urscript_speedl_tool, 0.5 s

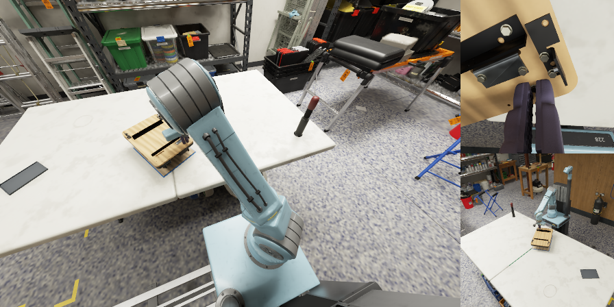R -204 512 483, 0 100 0, 79 0 61, 4. Base. Camera 620, 0 78 62, 100 0 0

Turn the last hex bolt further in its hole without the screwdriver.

speedl(in_tool([0.000, 0.000, 0.000, 0.00, 0.00, 0.00]), a=5)
rq_move(253)
set_base([0.000, 0.000, 0.000])
